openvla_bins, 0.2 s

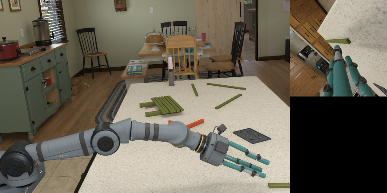R 382 237 1124, 93 38 0, -37 90 23, 36. Base. Camera 631, -8 -96 -27

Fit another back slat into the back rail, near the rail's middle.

132 129 125 137 132 125 73 128 128 128
